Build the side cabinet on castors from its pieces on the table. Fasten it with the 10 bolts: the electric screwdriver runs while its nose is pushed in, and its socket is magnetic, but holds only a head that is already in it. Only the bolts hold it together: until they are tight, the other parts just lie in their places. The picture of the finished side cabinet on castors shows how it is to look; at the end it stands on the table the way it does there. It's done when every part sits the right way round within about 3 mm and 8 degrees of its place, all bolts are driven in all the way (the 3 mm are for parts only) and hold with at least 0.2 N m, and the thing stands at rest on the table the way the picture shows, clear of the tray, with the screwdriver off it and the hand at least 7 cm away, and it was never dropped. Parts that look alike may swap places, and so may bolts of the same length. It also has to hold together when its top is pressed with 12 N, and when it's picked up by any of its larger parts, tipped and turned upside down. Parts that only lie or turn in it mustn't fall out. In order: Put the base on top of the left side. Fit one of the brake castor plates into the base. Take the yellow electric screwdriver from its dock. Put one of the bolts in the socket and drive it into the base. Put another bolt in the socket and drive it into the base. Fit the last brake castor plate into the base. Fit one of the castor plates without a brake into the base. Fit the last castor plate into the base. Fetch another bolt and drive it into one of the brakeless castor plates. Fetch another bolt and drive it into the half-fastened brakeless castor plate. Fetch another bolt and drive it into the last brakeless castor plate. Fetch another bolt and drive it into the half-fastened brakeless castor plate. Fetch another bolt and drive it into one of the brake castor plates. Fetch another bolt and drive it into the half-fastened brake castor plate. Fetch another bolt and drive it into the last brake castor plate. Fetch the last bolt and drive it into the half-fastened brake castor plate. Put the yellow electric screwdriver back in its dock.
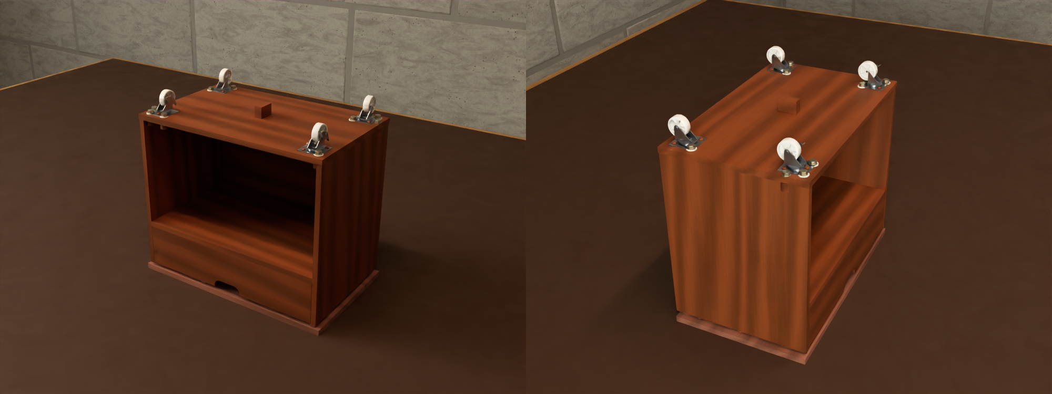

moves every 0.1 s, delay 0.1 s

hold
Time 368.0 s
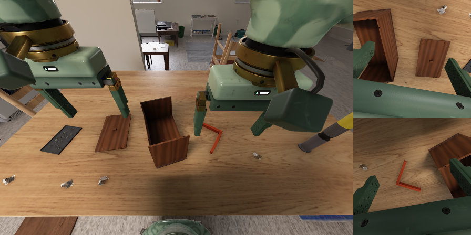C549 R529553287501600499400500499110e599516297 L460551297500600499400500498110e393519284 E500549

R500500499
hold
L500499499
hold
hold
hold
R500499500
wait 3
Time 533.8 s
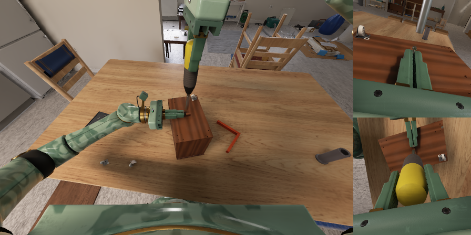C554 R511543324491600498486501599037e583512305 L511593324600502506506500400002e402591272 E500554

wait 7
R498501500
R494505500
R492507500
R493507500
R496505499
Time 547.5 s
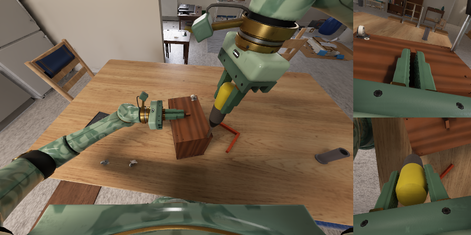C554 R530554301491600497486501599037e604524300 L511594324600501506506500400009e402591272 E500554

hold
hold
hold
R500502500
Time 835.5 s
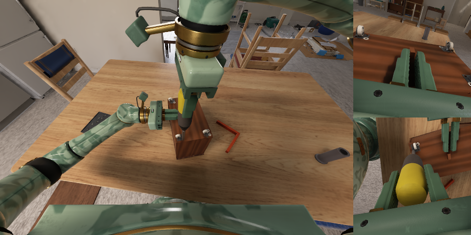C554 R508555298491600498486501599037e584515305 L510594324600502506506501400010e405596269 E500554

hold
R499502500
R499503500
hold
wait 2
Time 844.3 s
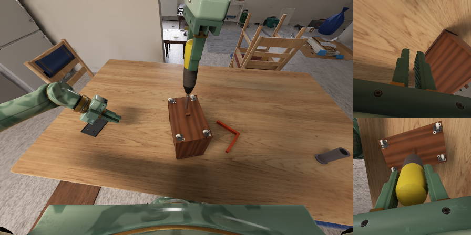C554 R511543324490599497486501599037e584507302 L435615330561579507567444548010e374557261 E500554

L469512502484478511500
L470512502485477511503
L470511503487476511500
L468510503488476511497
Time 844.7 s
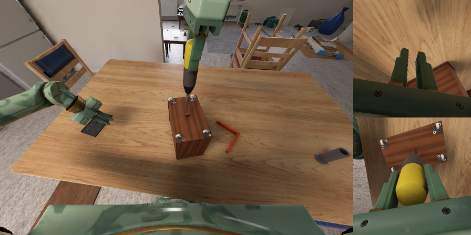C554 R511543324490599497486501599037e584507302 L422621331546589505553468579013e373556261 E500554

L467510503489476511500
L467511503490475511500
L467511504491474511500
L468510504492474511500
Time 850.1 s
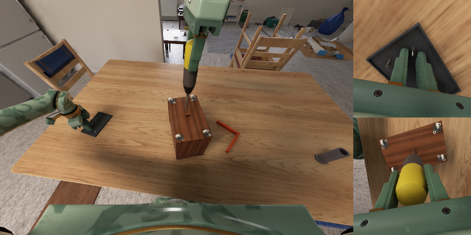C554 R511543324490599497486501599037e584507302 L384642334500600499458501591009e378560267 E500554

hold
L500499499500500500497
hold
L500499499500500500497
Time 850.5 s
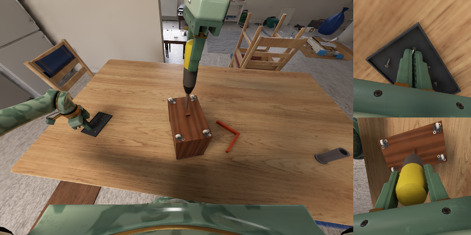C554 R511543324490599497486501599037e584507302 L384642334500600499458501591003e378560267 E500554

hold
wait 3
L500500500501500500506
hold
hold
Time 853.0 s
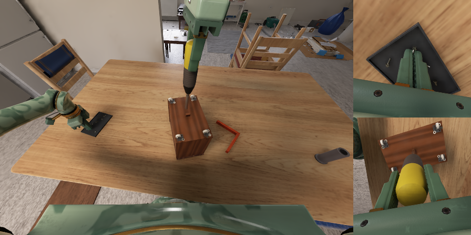C554 R511543324490599497486501599037e584507302 L384641334500600500458500591002e377560267 E500554

L517476497502513495500
L525480497503520491500
L531486497503524489500
L533488498504526488500
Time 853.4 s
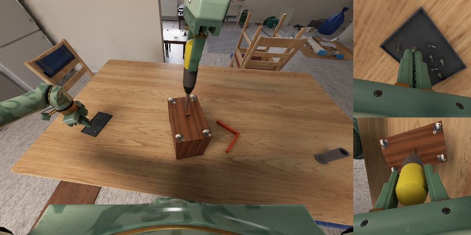C554 R511543324490599497486501599037e584507302 L390633333506600502474500597002e375556264 E500554

L534488498505527488500
L534488496506527489500
L534489495507527489500
L534489496509526489500
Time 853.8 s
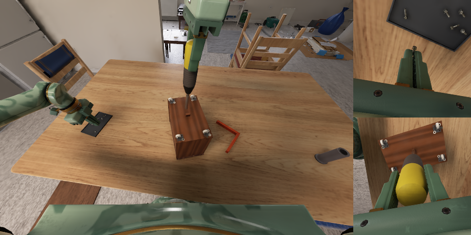C554 R511543324490599497486501599037e584507302 L404629333523597503512494599002e374556263 E500554

L533488497510526488500
L532487497511525488500
L532488497512525489500
L532488497513524489500
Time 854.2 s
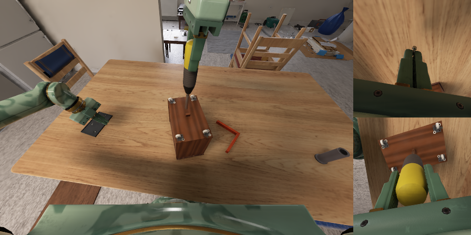C554 R511543324490599497486501599037e584507302 L418624332540592504545476586002e374556262 E500554

L532487496514524489500
L532487496515523489500
L532487495516522489500
L532488495517522489500
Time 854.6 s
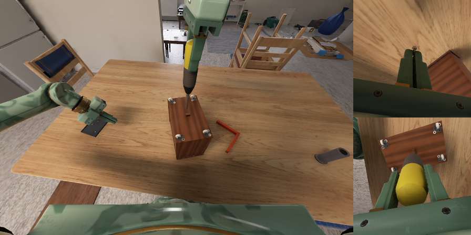C554 R511543324490599497486501599037e584507302 L432619331555584506565453559002e374558262 E500554

L532488495518521489500
L532487496519520489500
L533486496520520489500
L533486495520519489500
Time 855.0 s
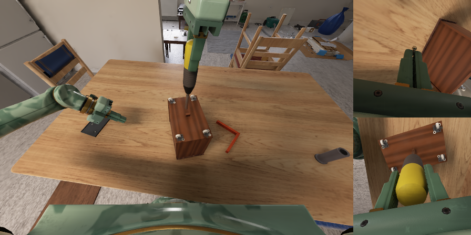C554 R511543324490599497486501599037e584507302 L445614330569572507570432523002e375560262 E500554

L533487494521518489500
L532487494522516489500
L532487496523515489500
L532486496524515489500e506511504
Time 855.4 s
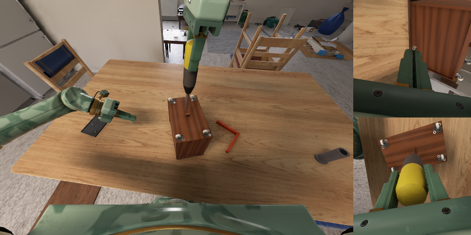C554 R511543324490599497486501599037e584507302 L461608328582557508558421478002e378566263 E500554

L532486496524514490500
L530486497525513490500
L529487496525512489500
L530486496526510489500
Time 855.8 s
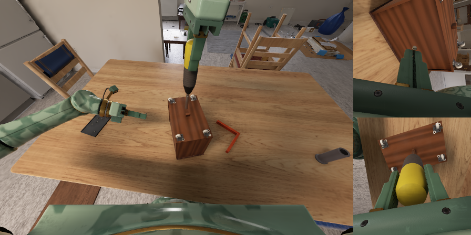C554 R511543324490599497486501599037e584507302 L472602327589544508541427445002e380570264 E500554

L532485496526509490500
L534485496527508490500
L534485495527507489500
L532486496527506489500
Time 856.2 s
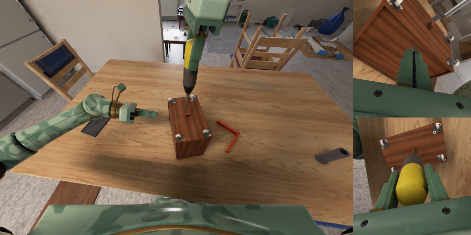C554 R511543324490599497486501599037e584507302 L486596325596528509522449417002e386578265 E500554

L530486497527505490500
L530486497527504490500
L529489496525504491500
L528497497518503493500
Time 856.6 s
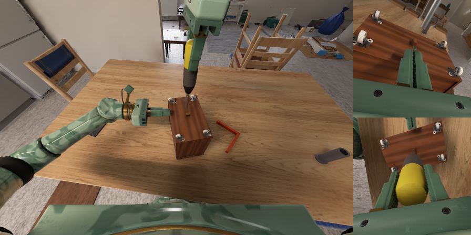C554 R511543324490599497486501599037e584507302 L499591324599510508510483402002e394588267 E500554

L527506498510501496500
L521508499504500498500
L514508500
L506507499
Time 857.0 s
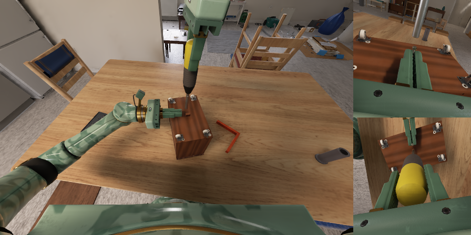C554 R511543324490599497486501599037e584507302 L510592323600502507507501400002e405596268 E500554

L502505499
L500503499
hold
hold
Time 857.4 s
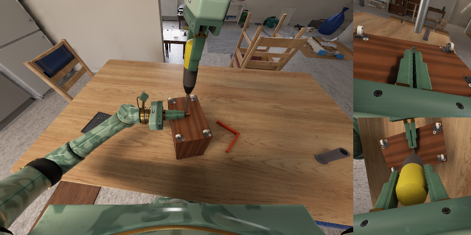C554 R511543324490599497486501599037e584507302 L511594324600502507507501400002e406596268 E500554

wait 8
R500499499
R497502499
R495506499
R495507498
R496507498
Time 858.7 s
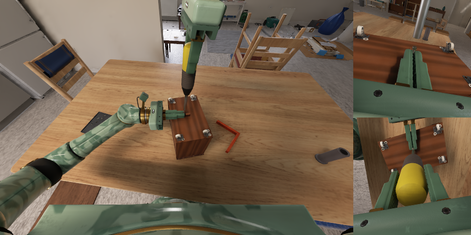C554 R510545324490599497486501599037e583507303 L511594324600502507507501400002e406596268 E500554

R498504498
R500502499 L500500499
R501501499
R500502499
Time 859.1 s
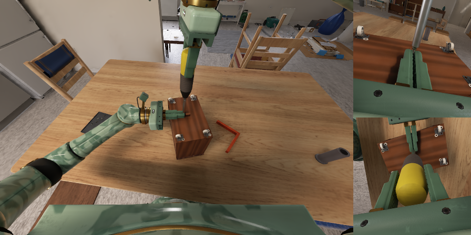C554 R509547323490599497486501599037e583509303 L511594323600502507507501400002e406596268 E500554

R500503499
R500504499
R500505499
R500505499
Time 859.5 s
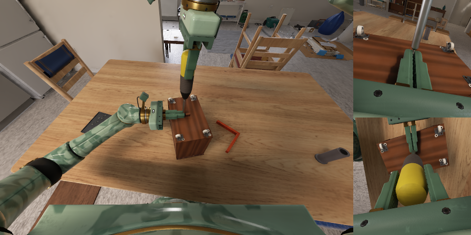C554 R509549323489599498486501599037e583510304 L511594324600502507507501400002e405596268 E500554

R500504499
R500504499
hold
hold
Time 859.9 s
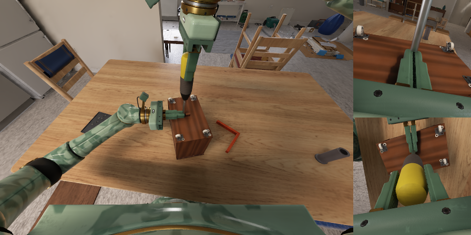C554 R509550323490599498486501599037e583510304 L511594324600502507507501400002e405596268 E500554

hold
R500501499 L500499500500500500506
R499499499
R499498500 L500500500
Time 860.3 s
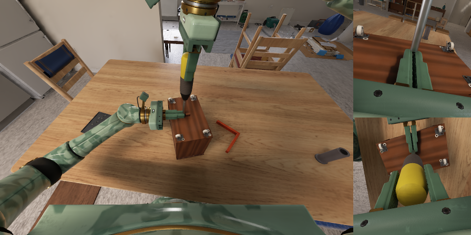C554 R509549323490599498486500599037e583510304 L511594324600503507507501400003e405596269 E500554

L500499499500500499500
hold
hold
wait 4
L500500500500500500514
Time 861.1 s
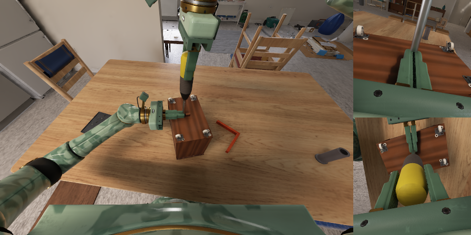C554 R509549323490599498486501599037e583510304 L511594323600502507507501400002e405596268 E500554

L500500500500500500508
hold
hold
R500497499
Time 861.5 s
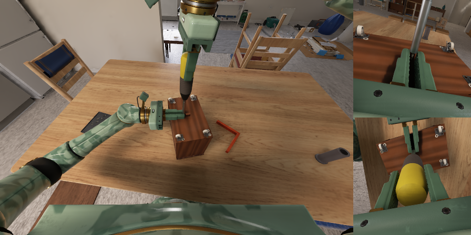C554 R509549323490599498486501599037e583510304 L511594324600503507507501400010e405596268 E500554

R500493499
R499487499
R497481491 L500500499
R494479481
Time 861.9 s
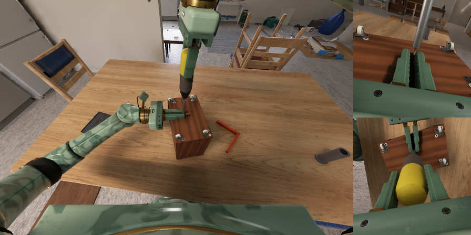C554 R508545322490599497486501599037e582508303 L511594324600502507507501400009e405596268 E500554

R491485467
R488495457
R488503457
R490507464
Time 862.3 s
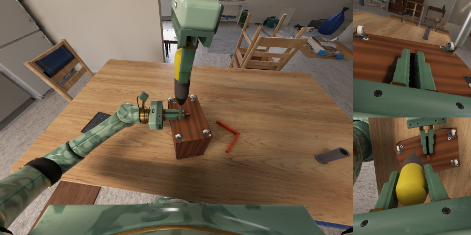C554 R505542309490599498486501599037e581506302 L511594324600502507507501400009e405596268 E500554

R494510479
R497511492
R499507499
hold
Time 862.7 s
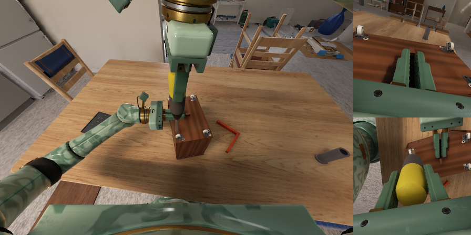C554 R503547302490599497486501599037e579508304 L511594324600502507507501400009e405596268 E500554

hold
hold
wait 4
R500499499
R500501499
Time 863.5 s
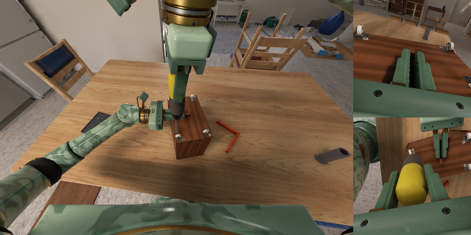C554 R503547302490599497486501599037e579509304 L511594324600502507507501400009e405596268 E500554

R500503499
R500503499
R501503498
R501502497
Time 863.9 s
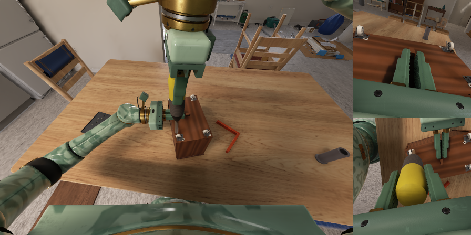C554 R503549302490599497486501599037e579510304 L511594324600502507507501400009e405596268 E500554

R501501497
hold
R500499499
R500499500
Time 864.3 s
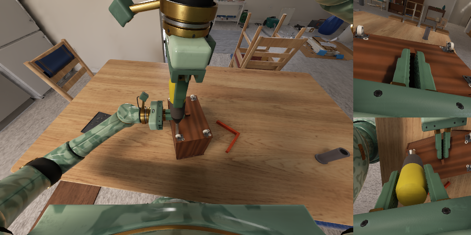C554 R503550301490599498486501599037e580510305 L511594324600502507507501400009e405596268 E500554

R500500500
R500500499
R500500499
R500501499
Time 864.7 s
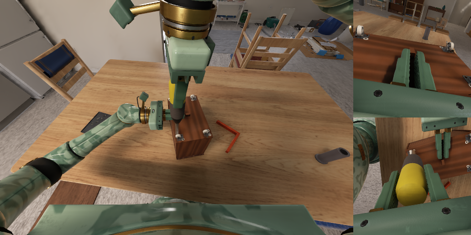C554 R503550301490599497486501599037e580511305 L511594324600502507507501400009e405596268 E500554

R500502499
R501502499
R500498499
R500498500
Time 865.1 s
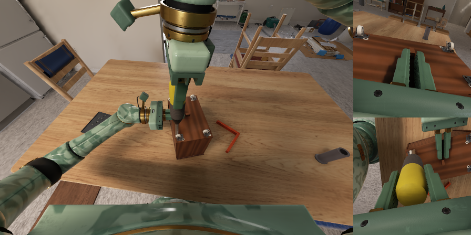C554 R503551301490599498486501599037e580511305 L511594324600502507507501400009e405596269 E500554

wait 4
R500498499
hold
R501497499
hold
